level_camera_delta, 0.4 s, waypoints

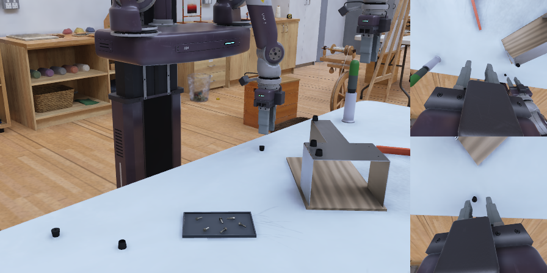R 185 391 1237, 0 100 -1, -51 -1 -86, 34. L 481 190 1290, 1 100 -1, -70 0 -71, 34. Base. Camera 1231, 0 32 95, 100 -1 0

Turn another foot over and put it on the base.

R493532528501497500500 L500500500 B500500500
